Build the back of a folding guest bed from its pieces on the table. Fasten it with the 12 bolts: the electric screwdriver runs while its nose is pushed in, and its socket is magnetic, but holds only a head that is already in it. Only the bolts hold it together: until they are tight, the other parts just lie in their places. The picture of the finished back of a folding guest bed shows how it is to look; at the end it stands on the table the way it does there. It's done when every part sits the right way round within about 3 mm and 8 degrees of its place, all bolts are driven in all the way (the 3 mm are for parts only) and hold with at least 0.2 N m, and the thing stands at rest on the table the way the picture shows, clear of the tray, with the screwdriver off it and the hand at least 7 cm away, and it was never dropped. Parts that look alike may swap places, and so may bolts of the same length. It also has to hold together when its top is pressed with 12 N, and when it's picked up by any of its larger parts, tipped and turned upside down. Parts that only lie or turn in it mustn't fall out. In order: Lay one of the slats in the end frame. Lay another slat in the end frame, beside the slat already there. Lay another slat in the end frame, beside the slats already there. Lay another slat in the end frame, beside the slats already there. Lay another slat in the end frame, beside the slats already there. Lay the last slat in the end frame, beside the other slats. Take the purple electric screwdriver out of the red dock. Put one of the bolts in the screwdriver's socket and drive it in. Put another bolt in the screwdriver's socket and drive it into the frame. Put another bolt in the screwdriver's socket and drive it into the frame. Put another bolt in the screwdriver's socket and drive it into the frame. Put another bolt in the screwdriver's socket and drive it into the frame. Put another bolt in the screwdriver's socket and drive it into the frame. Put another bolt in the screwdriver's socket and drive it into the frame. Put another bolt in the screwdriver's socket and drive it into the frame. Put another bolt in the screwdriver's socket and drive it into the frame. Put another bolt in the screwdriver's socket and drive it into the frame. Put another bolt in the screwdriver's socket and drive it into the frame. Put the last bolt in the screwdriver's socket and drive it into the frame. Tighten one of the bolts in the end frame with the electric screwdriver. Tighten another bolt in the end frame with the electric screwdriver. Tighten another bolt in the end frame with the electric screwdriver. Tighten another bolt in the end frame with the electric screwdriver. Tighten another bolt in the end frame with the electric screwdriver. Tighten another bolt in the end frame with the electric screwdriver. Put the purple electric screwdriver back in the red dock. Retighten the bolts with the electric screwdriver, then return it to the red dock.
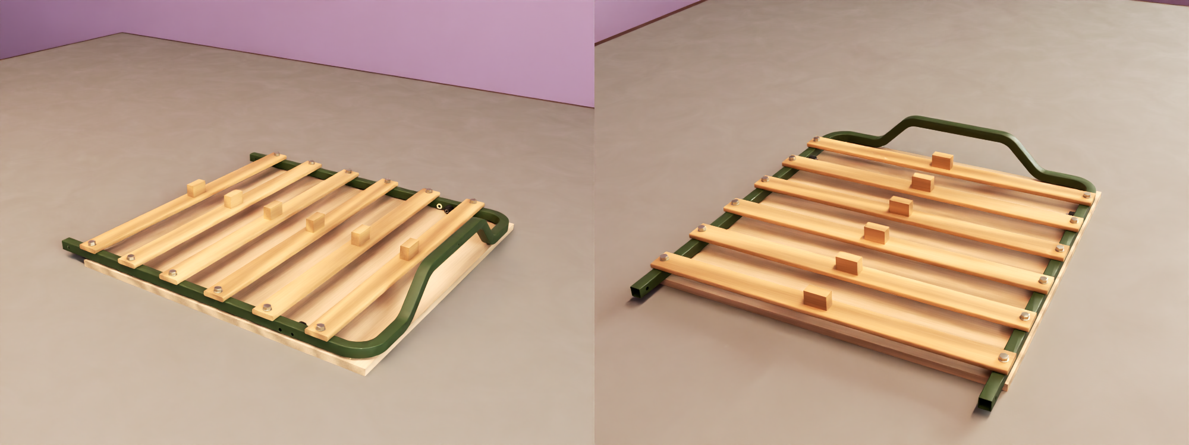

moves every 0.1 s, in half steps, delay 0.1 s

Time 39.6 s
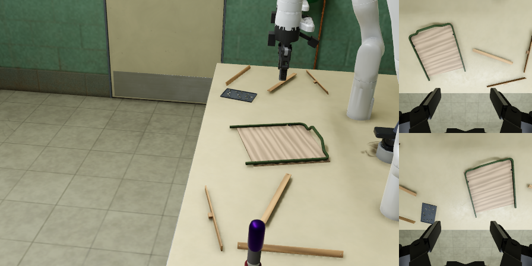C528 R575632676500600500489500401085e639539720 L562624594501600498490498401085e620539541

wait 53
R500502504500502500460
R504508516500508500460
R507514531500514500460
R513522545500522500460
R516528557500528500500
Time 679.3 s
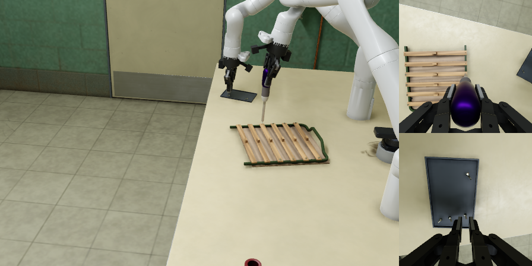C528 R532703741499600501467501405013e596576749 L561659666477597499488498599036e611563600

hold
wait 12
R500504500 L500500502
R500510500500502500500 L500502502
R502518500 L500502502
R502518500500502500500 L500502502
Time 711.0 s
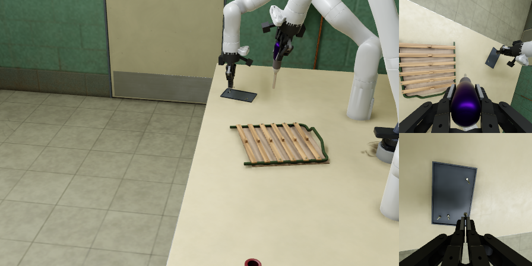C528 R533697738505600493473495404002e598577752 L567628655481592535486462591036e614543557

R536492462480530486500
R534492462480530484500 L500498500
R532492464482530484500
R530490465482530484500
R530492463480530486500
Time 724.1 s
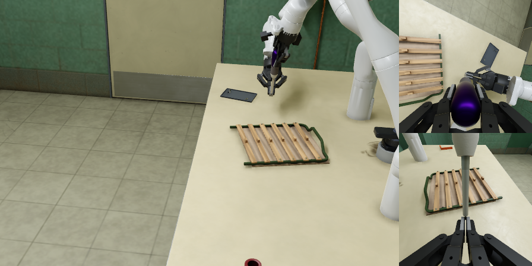C528 R570685694493557418400501510006e626579779 L569642675481591536487462591036e606551575

hold
hold
hold
hold
hold
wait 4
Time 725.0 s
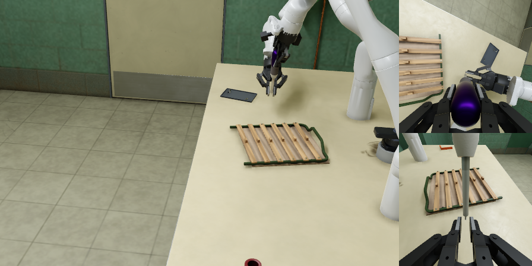C528 R570685694493556418400501510015e626579779 L569642675481591536487462591036e606551575

hold
hold
hold
hold
hold
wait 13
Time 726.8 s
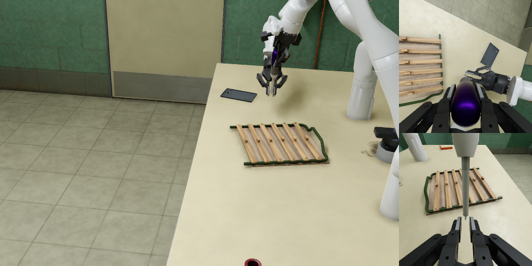C528 R570685694493557418400501510015e626579779 L569642675481591536487462591036e606551575

hold
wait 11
L500496500
R501494510 L499484494
R502486522500502500497 L498472486
R499482530502506496500 L495468470498500500500
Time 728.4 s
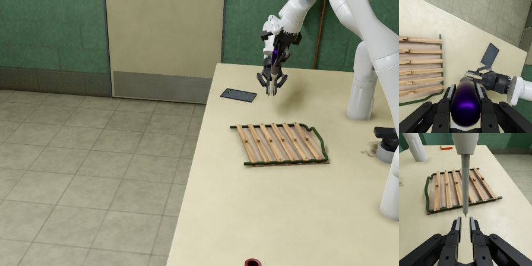C528 R571684695492557418401501510015e626579779 L569641675481591535487462591036e606551575

R499484530503510488507 L495478454494500501500
R497492525502516482500 L492496430492500501500
R495500513503522475500 L490510411488500501500
R495504507503524474500 L485520399484500502500
R493504509505524473500 L485520397484500502500
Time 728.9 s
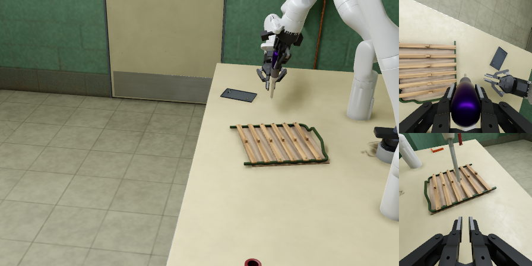C528 R570682701490560421404516524012e629573775 L566639657480594529487469594036e610546566

R493506511505526473500 L485520397484500500500
R495502509505526473500 L485520397484500500500
R495504511505526473500e486474465 L485520397484500502500e514488464
R493504509503524474500 L485522395484500502500
R493504509503524474500 L485520395484500502500
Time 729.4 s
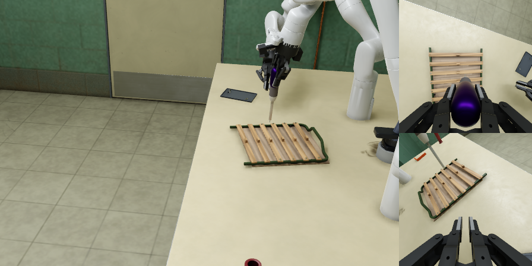C528 R568683704488566426420537547012e627566767 L562645629478597515488482598036e614542555

R493504511505524473500 L487520397484500502500
R493504509505526473500 L487520399484500502500
R495504511505526473500 L487524403484498502500
R497506508505524473500 L492530428490500501500
R493504511505524473500 L495536456494500501500
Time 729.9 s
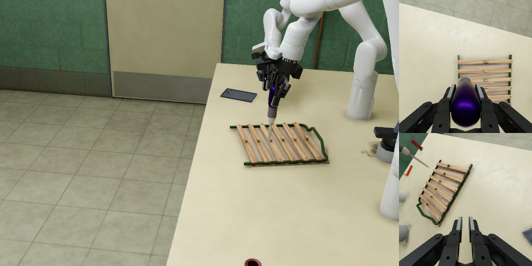C528 R567685707488572431445553564012e623562759 L559652603477597501488496599036e620539548

R493504509505526471500 L498534480496500500500
R493504509505526473500 L499530494
R495504509505524475500 L500516500
R493504511505526475500 L500504500
R493504509503528475500
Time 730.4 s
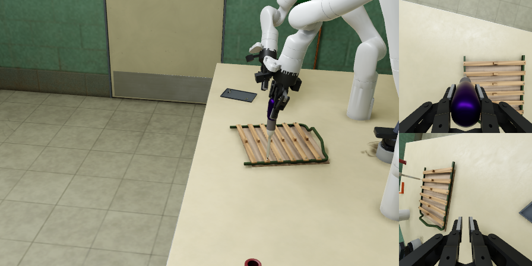C528 R565686710491577437476560576012e619559751 L558659599477597499488498599036e617540548

R495506509503528475500
R495504509506528477500
R493504509506530479500
R493504511506530479500
R495506511504530479500
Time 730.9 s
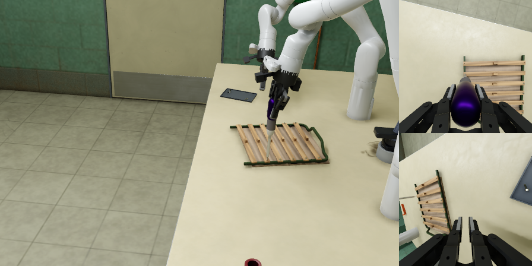C528 R564688713491581442511558580012e616557744 L558659599477597499488498599036e617540548

R493504509504532481500
R495506511506532481500
R495504509506532483500
R495504509506532483500
R493504511506532483500
